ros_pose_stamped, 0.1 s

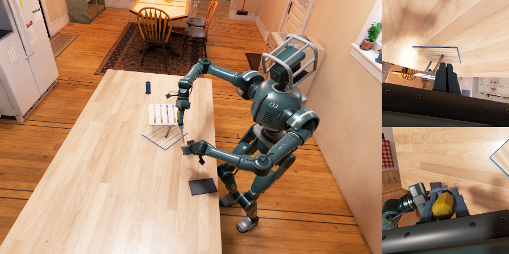R 527 -200 276, 32 45 -83, -15 -84 -52, 28. L 528 -105 145, 0 -74 -67, 100 0 0, 2. Base. Camera 1070 781 1180, -41 -65 -64, -88 47 9
right_pose: {position: {x: 0.5272, y: -0.1999, z: 0.2759}, orientation: {x: -0.950, y: 0.114, z: -0.137, w: 0.255}}
right_gripper: {position: 0.0275}
left_pose: {position: {x: 0.5283, y: -0.1051, z: 0.1448}, orientation: {x: 0.646, y: 0.648, z: -0.285, w: 0.286}}
left_gripper: {position: 0.0017}
base: {forward: 0.0000, left: 0.0000, turn_left: 0.000}

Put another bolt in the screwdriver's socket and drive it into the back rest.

right_pose: {position: {x: 0.5270, y: -0.1999, z: 0.2767}, orientation: {x: -0.950, y: 0.113, z: -0.138, w: 0.256}}
right_gripper: {position: 0.0145}
left_pose: {position: {x: 0.5291, y: -0.1072, z: 0.1478}, orientation: {x: 0.651, y: 0.642, z: -0.288, w: 0.283}}
left_gripper: {position: 0.0001}
base: {forward: -0.0001, left: -0.0002, turn_left: 0.000}
